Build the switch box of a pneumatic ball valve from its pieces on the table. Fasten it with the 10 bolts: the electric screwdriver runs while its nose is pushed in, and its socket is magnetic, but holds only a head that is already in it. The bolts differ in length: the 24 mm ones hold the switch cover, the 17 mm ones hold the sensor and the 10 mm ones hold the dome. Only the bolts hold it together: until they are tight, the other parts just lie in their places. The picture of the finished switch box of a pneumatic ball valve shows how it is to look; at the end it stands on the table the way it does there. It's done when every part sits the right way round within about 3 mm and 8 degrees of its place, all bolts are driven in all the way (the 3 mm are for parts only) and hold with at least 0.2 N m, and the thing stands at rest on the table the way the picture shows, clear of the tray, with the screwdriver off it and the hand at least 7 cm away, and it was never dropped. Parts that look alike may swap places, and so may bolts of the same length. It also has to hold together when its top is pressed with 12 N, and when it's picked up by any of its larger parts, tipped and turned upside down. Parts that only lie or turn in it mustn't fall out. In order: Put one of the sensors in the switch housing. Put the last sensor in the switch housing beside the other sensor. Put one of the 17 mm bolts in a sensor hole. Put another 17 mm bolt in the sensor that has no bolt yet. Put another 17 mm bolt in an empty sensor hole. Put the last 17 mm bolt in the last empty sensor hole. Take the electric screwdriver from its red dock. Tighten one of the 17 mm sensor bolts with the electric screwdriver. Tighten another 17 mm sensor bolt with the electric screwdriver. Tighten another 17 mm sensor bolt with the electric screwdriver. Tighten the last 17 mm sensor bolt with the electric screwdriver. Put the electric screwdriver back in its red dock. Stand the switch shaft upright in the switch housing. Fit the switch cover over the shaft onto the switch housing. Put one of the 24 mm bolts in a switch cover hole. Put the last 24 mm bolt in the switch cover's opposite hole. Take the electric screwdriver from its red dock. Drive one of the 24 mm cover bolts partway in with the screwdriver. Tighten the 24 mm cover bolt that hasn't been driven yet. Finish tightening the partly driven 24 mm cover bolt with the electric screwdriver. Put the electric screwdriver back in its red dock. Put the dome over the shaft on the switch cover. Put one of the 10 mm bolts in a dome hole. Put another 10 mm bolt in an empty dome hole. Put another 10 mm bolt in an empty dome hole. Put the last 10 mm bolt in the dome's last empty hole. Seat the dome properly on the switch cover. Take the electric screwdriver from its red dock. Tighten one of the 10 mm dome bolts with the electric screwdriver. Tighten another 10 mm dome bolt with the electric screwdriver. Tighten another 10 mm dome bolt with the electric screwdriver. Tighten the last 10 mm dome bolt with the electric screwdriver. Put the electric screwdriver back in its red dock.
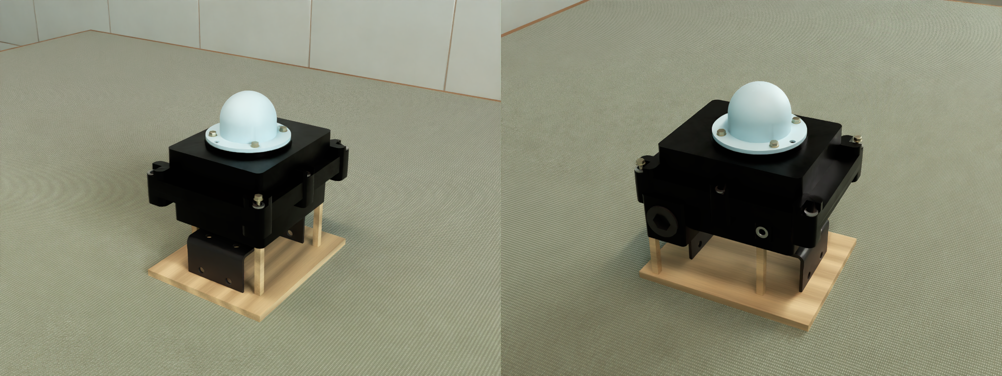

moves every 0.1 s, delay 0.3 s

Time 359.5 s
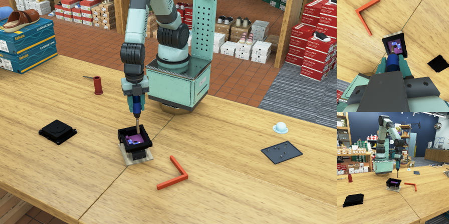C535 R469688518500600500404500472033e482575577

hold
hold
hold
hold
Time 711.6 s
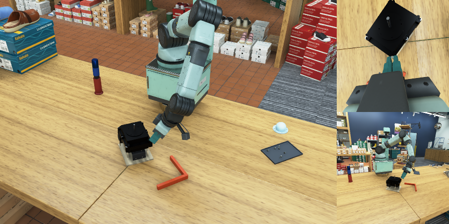C535 R484721512453586521541500591006e533607546

hold
hold
R499497500
R500494500
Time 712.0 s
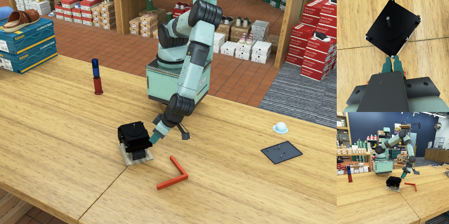C535 R484721512453586521541500591010e533607546

R503490501500500499500
R511488502502499498500
R521488502504498496500
R532491503505496494500
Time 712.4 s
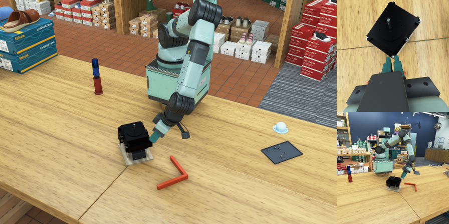C535 R484720512454586521541500591010e532606546

R543495504506495492500
R551499505508494490514
R555502506509493488500
R555505507509493487500
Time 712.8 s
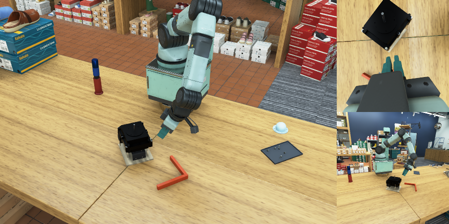C535 R498715514460588525536490593010e533601550

R553508508508492486500
R551511507507492485500
R549511506507492485500
R549510507507491484500
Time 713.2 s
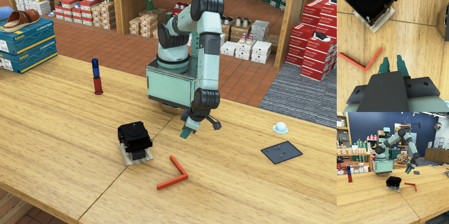C535 R519717516472591532524475594024e534601551

R547509507506491484500
R544509506505491484500
R543509505505491484500
R541509505504491484500
